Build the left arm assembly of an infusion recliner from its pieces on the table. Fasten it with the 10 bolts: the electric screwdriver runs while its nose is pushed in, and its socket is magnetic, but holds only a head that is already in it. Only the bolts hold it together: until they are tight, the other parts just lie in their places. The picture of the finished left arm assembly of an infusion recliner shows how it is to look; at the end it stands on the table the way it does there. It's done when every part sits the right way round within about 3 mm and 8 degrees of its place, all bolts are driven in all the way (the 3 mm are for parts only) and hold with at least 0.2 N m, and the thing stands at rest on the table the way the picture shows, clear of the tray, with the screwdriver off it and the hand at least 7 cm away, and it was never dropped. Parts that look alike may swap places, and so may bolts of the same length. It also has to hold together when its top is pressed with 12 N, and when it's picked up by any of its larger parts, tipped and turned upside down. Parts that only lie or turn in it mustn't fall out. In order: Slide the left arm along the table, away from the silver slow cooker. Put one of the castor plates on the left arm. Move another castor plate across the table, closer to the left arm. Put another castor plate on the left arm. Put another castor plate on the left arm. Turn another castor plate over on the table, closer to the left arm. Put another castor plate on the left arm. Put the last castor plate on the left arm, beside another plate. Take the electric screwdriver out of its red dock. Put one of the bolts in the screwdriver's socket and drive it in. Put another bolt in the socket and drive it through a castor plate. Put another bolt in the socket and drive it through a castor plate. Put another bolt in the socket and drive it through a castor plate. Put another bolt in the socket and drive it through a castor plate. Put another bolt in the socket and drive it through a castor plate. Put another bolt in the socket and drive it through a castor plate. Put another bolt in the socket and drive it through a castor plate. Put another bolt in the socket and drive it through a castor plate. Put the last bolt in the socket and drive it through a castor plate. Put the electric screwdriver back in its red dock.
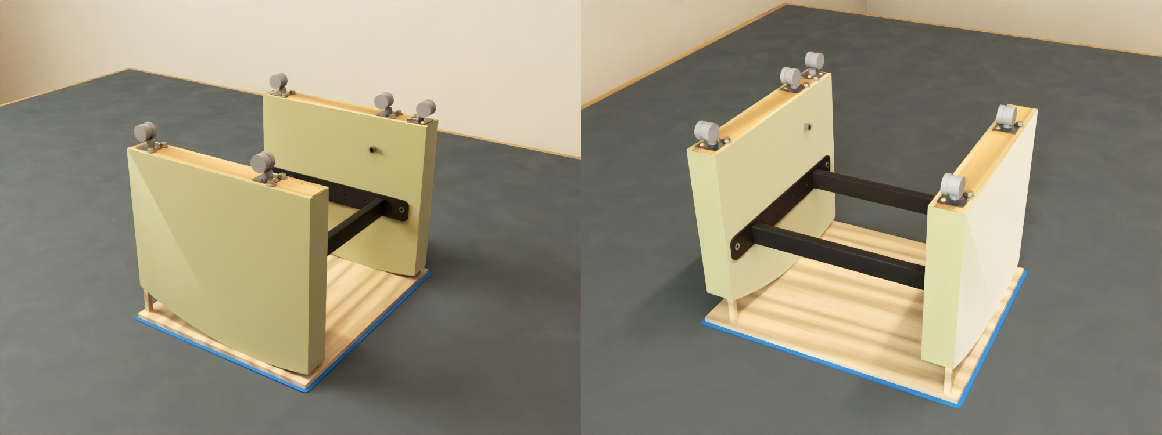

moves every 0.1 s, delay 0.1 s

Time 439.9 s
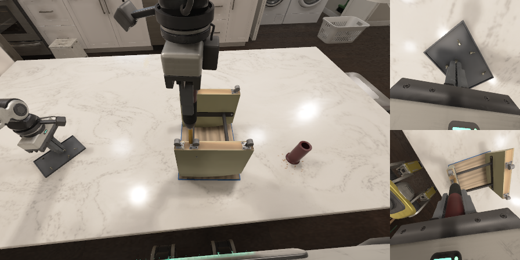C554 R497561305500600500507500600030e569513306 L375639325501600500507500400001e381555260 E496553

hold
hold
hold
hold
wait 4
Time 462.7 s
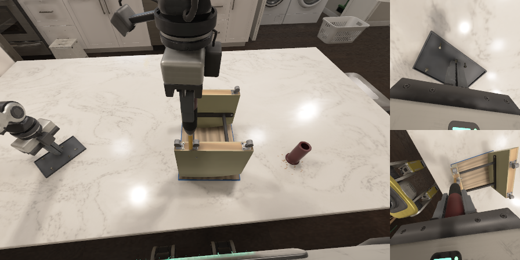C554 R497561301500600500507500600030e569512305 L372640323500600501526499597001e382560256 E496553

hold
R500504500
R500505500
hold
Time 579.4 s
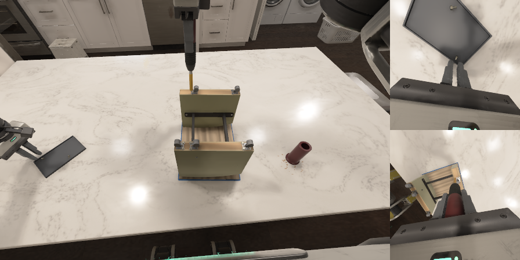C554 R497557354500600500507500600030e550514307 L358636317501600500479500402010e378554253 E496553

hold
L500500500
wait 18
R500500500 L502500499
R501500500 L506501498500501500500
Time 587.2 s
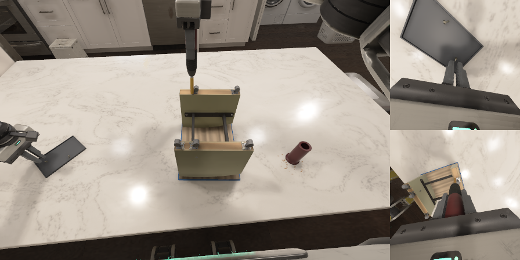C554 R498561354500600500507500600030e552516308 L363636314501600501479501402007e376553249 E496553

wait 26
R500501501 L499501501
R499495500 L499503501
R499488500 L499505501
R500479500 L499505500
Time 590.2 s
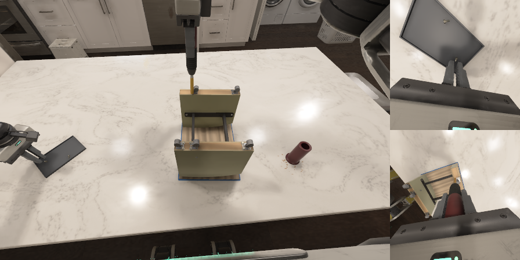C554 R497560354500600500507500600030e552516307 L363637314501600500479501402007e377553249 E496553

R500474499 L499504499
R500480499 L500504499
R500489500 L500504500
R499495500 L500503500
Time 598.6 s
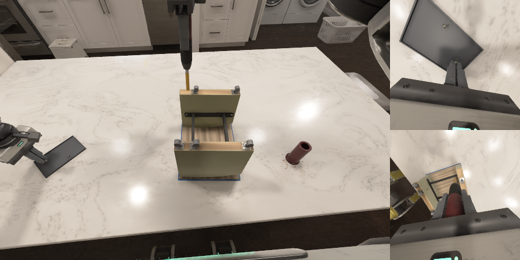C554 R493554347500600500507500600030e551512307 L366637314504600500479501402001e376554249 E496553

R476518462 L549492493496500481500
R475518461 L554493493495500478500
R475518461 L556494493495500477500
R476517462 L557493493496500476500
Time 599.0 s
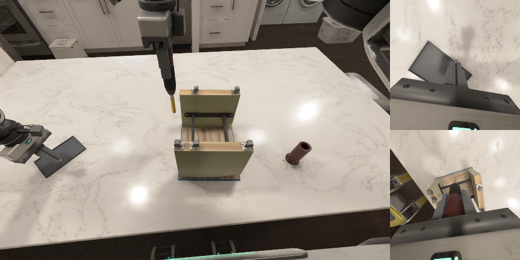C554 R483562331500600500507500600030e550514307 L385633311530595494480501402001e376553248 E496553

R476518462 L557492493495500476500
R476518462 L556491493495499477500
R477517464 L556491493495499477500e504510503
R478515467 L555491492495500477500
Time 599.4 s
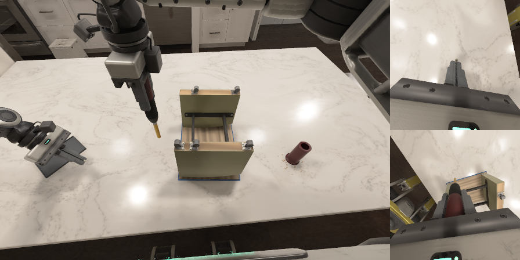C554 R472571314500600500507500600030e544517307 L411629308561578488480501402001e378558248 E496553

R483513473 L555490493496500477500
R489509481 L554490493496500477500
R494506490 L553490493495500477500
L552490494495500477500
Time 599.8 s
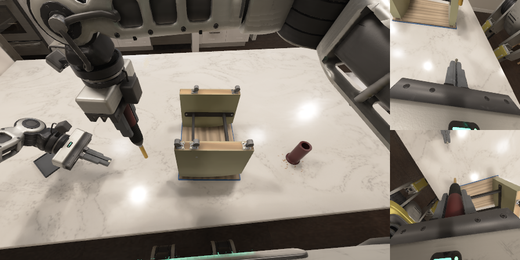C554 R464576302500600500507500600030e537519306 L435624305584551484481501402001e381564250 E496553

R499501499 L548490494496499479500
R500500500 L541490495497499484500
L533491496498500489500
L523493496498500494500
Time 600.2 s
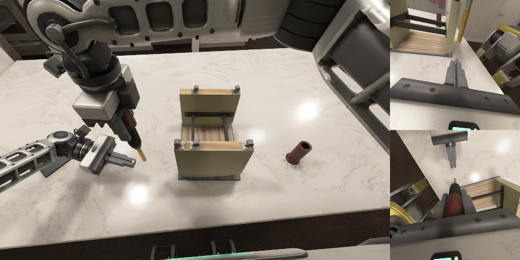C554 R464577301500600500507500600030e536519306 L456620302596522482481501402001e388574251 E496553

L514495497499500498500
L507496498e499497501
L504498499
hold
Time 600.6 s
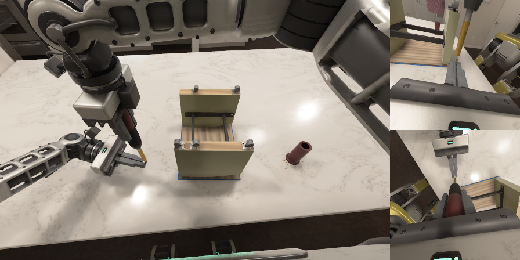C554 R464578301500600500507500600030e536519306 L463618301597516481481500402001e389576251 E496553

L500499500
hold
hold
hold
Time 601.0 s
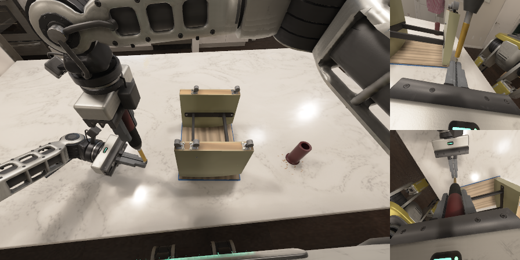C554 R464578301500600500507500600030e536520306 L464617301597517481481500402001e389575251 E496553

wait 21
L501499500
L501498500
L501497501
L500497501
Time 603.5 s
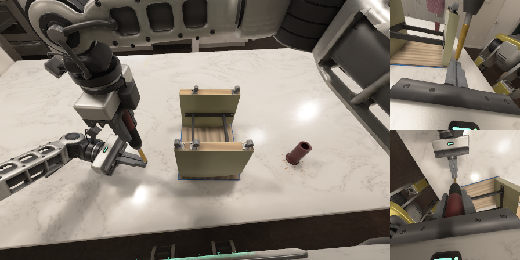C554 R464578301500600500507500600030e536520306 L464617301597517481481500402001e389575251 E496553

L500497500
L501498500
R500499500500496500500 L502498500
R500500500500488500500
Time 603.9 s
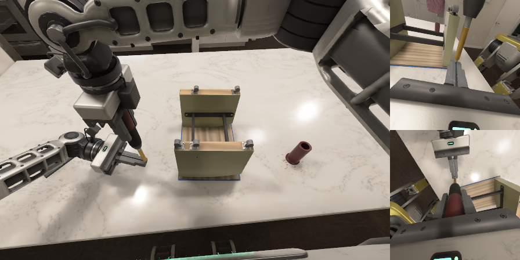C554 R464578301500600500507500600030e536520306 L464616301597517481481500402001e388575251 E496553

R500500500500482500500
R500499500500480500500
R500499499500481500500
R500499499500481500500
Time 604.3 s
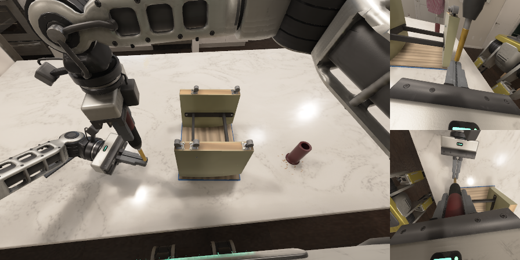C554 R464578301500600500480500598030e536520306 L464615301597517481481500402001e388575251 E496553

R500499499500481500500
R500499500500481500500
R500499500500481500500
R500499500500481500500
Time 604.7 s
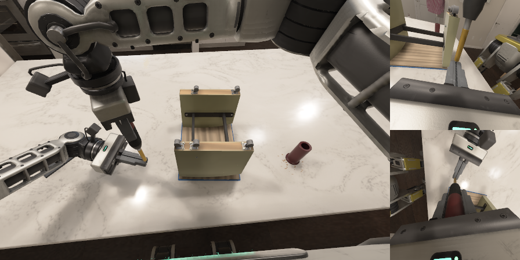C554 R464578301500600500452500588030e536521306 L464615301597517481481500402001e388575251 E496553

R500499500500481500500 L500500500500500501500
R500499500500481500500
R500499500500481500500 L500499500501500501500
R500499499500481500500
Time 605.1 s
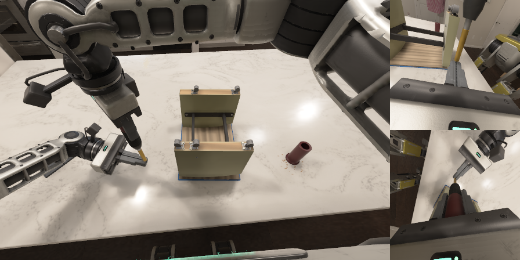C554 R464578301500600500429500570030e536522306 L464615301597518482481500402001e388574251 E496553

R500499499500481500500 L500500500500500501500
R500499500500481500500 L500500500
R500499500 L500500500500500501500
R500499500500505500500
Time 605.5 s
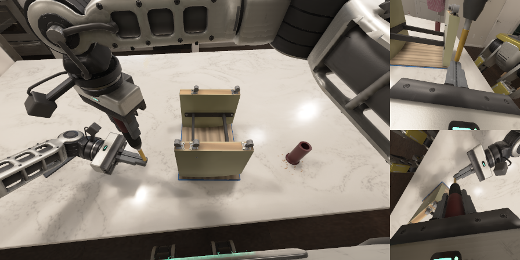C554 R464578301500600500412500548030e536522306 L464615301596519482481500402001e388574251 E496553

R500499500500516500500 L499500500500500501500
R500499500500520500500
R500499500500520500500 L500500499501500501500
R501499500500519500500
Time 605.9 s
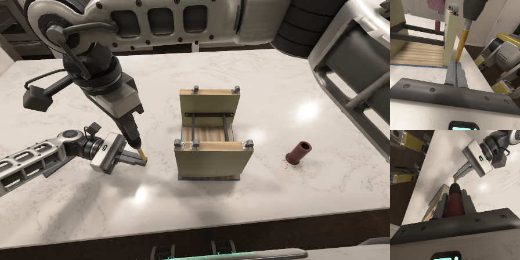C554 R464578301500600500426500567030e536522306 L464615301596520482481500402001e387574251 E496553

R500499500500519500500 L499500500500500501500
R500499500500519500500
R500499500500519499500 L500500500500500501500
R500499500500519499500
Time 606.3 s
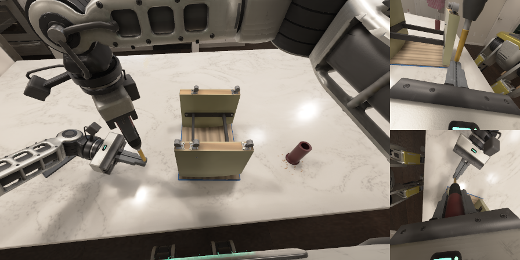C554 R464578301500600500448500585030e536522306 L464615301596522482481500402001e387573250 E496553

R500499500500519500500 L499499500500500501500
R500499500500519500500
R501499500500519499500 L500500500500500501500
R501500500500519499500
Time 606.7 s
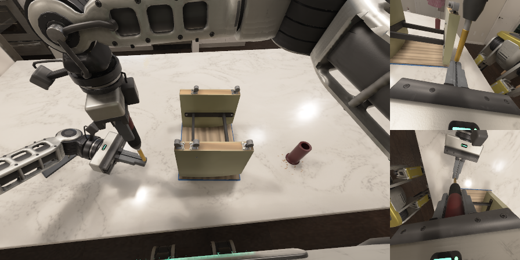C554 R464578301500600500475500597030e536521306 L464615301596523482481500402001e387573250 E496553

R501500500500519500500 L500500500501500501500
R501499500500519500500
R500499500500515499500
R500499500500507499500
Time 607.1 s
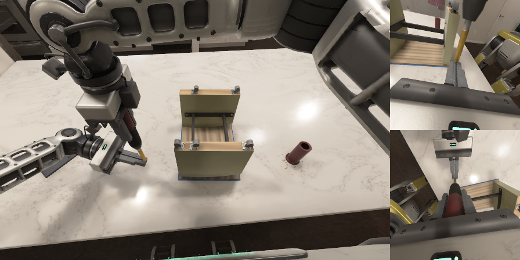C554 R464578301500600500504500600030e536520306 L464615301595524482481500402001e386572250 E496553

R500499500
hold
hold
L499500500
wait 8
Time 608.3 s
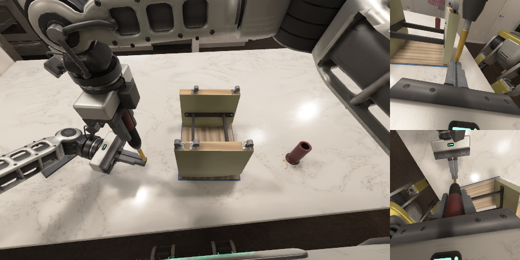C554 R464578301500600500507500600030e536520306 L464615301595524482481500402001e386572250 E496553

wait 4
L500500500500500500514
L500500500500500500510
hold
hold
L499500500
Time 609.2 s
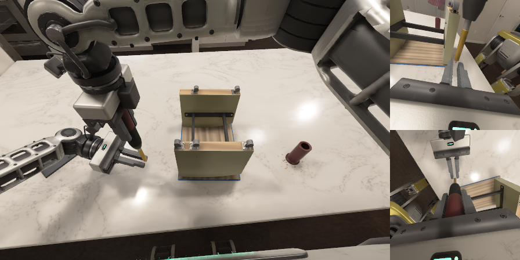C554 R464578301501600500507500600030e536520306 L464615301595524482481500402011e386572250 E496553

L496499500
R502498501 L491498501501501500500
R506496505 L486498503505502501500
R513494511 L482499504511503502500
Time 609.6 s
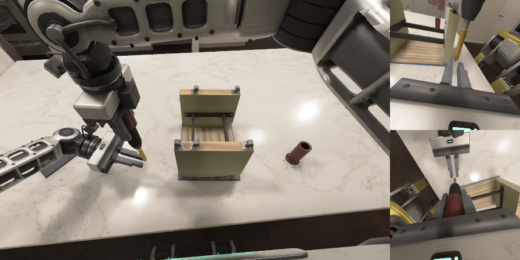C554 R464577302500600500507500600030e536520306 L462615302595524481481501402011e386572250 E496553

R522490518 L481501503518505502500
R529487524 L481503504525508503500
R533485528 L482505504528510504500
R535485529 L482505503529511504500
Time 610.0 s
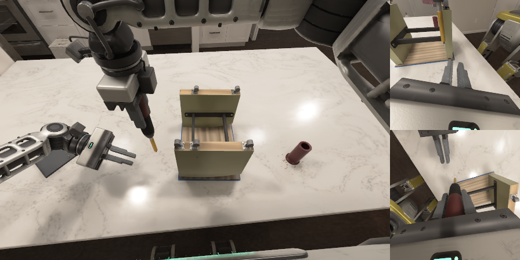C554 R473574309500600500507500600030e545518307 L454615303593533482473526407011e384570249 E496553

R535485529 L482505502530513504500e495492498
R535485529 L482505503530514504500
R535484530 L482506503529515504500
R534484530 L482506503528516504500
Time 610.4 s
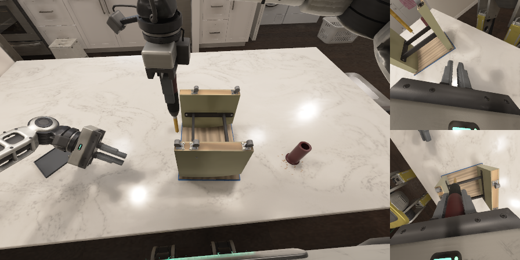C554 R489568322500600500507500600030e559516308 L446618305587546483455561435011e382567248 E496553

R534484529 L482505503527517505500
R535484529 L481505503527517505500
R535484529 L482505504527518505500
R534484529 L482505504526520505500
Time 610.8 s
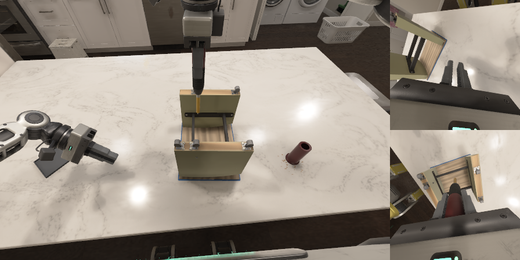C554 R504561335500600500507500600030e569515306 L437620306579559484439576478011e381565247 E496553

R535484529 L482505503524521505500
R535485528 L481505503524521505500
R534486528 L481505504523522505500
R530490526 L481505503522523506500
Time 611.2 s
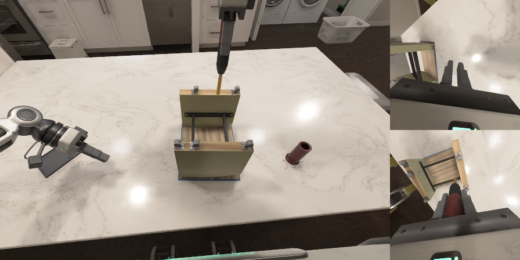C554 R520554348500600499507501600030e575513304 L429623308569571487434570528011e380564246 E496553

R522498520 L481505503522524506500e496493500
R514505512e502500499 L481504503521525506500
R507511506 L481504503519525506500
R502511502 L481504503519526506500
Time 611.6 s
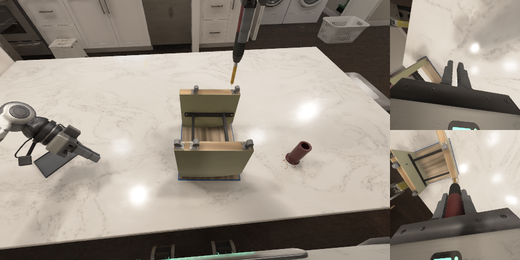C554 R530553357500600499507500600030e576513304 L421624309558581489447548570011e379561246 E496553

R500508500 L481505503518527506500
R500504500 L482505503517527507500
L481504503516528507500
L481504503514528507500
